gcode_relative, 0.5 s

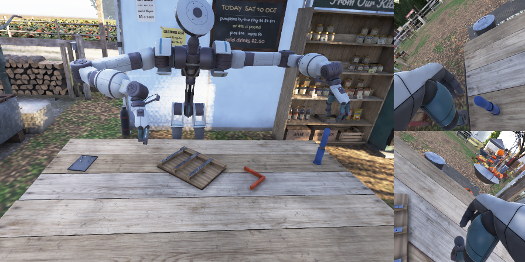R 644 -260 206, 0 1 -100, 99 12 0, 13, tips 24 35 133, 26 82 135, 8 55 93. L 506 787 308, -13 6 -99, -93 -35 10, 41, tips 22 -31 152, 33 -92 154, 9 -92 153. Base. Camera 1658 -118 750, -90 10 -43, 9 100 5

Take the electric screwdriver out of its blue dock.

T1 G91 G1 X-9.6 Y-79.1 Z38.2 A-0.2 B-0.2 C-13.0 S12.7
T2 G91 G1 X-2.9 Y7.5 Z1.9 A-0.1 B0.5 C-0.3 S51.8
T2 M100 (thumb) -1.5 12.6 1.6
T2 M100 (index) 1.5 -4.6 0.3
T2 M100 (middle) 0.0 -4.7 1.6
